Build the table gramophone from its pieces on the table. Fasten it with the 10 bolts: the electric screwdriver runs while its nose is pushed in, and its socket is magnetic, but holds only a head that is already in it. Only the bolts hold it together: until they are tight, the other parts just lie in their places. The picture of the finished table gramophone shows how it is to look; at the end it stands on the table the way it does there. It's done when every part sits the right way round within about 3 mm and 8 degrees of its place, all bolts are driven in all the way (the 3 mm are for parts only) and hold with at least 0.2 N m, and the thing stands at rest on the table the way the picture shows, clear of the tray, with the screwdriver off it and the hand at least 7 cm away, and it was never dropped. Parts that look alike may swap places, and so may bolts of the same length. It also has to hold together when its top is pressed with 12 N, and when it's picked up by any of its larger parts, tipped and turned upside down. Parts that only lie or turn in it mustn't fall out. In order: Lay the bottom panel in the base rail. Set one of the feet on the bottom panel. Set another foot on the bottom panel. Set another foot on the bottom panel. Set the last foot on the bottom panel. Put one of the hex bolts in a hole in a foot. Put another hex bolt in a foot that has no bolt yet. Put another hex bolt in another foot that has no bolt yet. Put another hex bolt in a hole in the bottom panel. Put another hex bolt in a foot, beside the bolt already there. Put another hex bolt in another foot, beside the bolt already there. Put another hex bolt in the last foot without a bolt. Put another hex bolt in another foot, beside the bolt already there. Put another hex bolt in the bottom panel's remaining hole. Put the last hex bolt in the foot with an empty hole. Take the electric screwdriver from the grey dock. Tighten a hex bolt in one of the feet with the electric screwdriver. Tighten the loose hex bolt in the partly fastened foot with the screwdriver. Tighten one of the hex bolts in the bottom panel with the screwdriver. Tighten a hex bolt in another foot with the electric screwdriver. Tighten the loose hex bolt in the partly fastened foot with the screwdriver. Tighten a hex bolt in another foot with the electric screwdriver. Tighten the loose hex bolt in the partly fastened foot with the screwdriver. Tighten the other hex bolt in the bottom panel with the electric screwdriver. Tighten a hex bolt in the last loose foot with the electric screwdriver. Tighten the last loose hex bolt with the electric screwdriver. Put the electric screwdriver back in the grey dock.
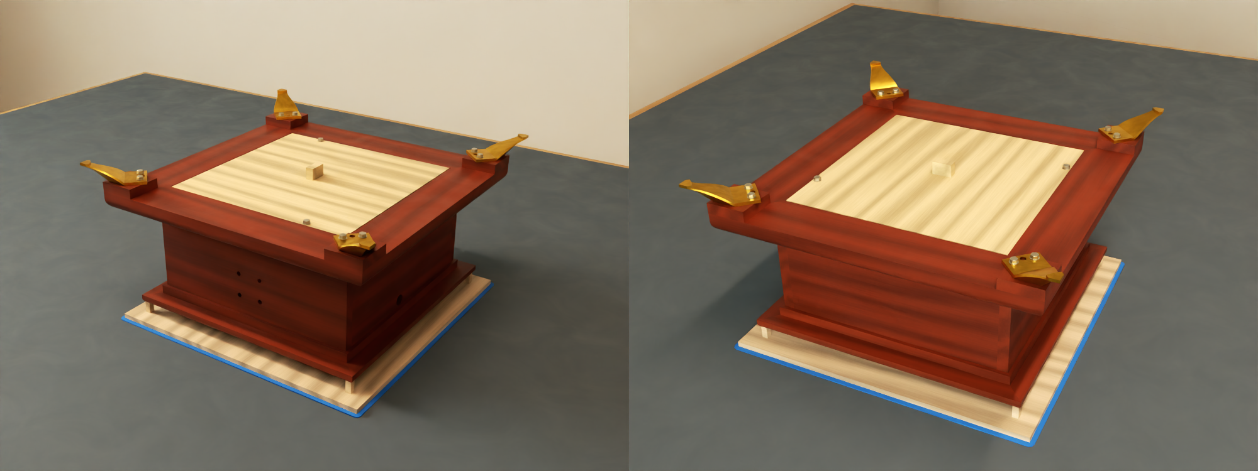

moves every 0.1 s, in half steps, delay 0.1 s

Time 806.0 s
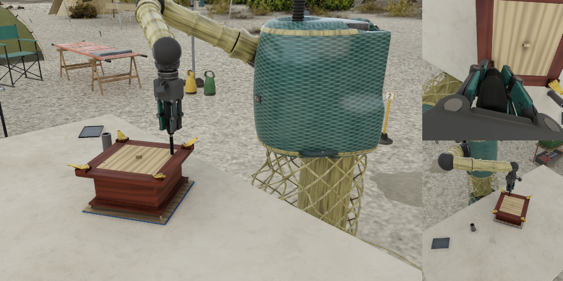C523 R466611543500600499413500550029e439525656

hold
R500510500
hold
hold
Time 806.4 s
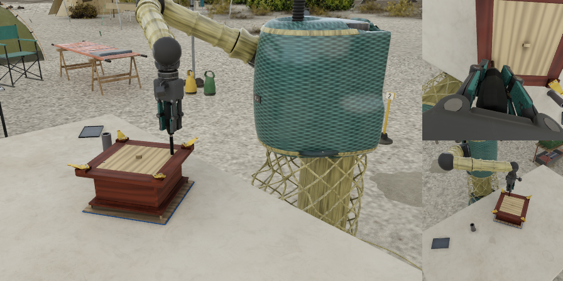C523 R466611543500600499413500550029e439525656

hold
hold
hold
hold
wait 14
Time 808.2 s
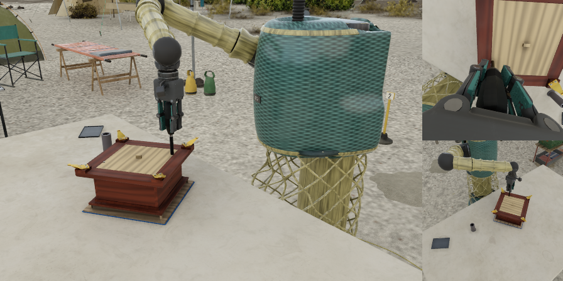C523 R466611543500600499413500550029e439525657

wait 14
R500506498
R500496498
R500488500
R500484500
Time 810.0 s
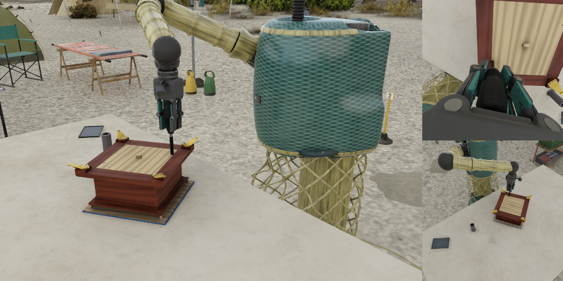C523 R466610543500600500413500550029e439525656

R500480500
R502482498
R504484500
R502478502e502494506
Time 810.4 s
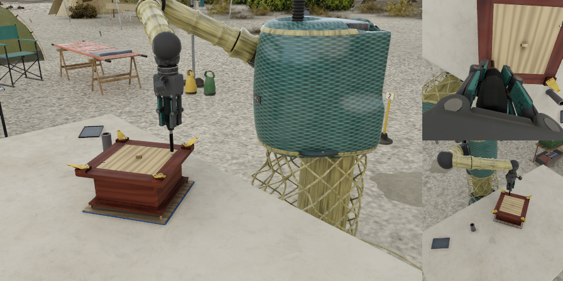C523 R466607543500600499413500550029e440523657

R511470513
R529470528
R542476538e507482528
R544484540
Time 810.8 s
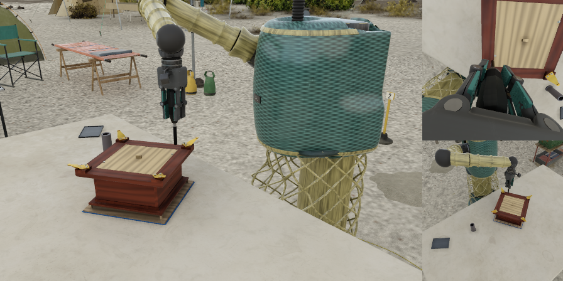C523 R470601546500600499413500550029e441520660

R534500532
R519514515
R508514504
R502506500
